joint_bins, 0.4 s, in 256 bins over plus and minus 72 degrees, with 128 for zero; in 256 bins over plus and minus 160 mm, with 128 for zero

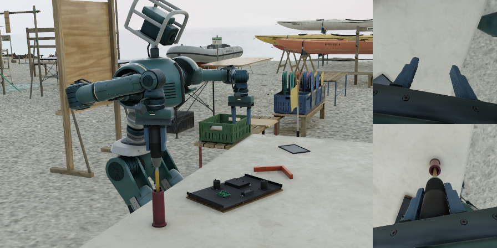R joints 78 94 -66 95 -88 102 76, 341 -553 1019, 0 0 -100, -97 -25 0, 36. L joints 76 68 -75 133 -92 94 -28, 330 250 943, 1 0 -100, -100 4 -1, 60. Torso joints 379. Base. Camera 1061 -1774 1379, -44 88 -20, 90 44 -3

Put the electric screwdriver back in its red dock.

121 130 122 130 128 115 128 1 128 128 128 128 128 128 128 138 128 128 128 128
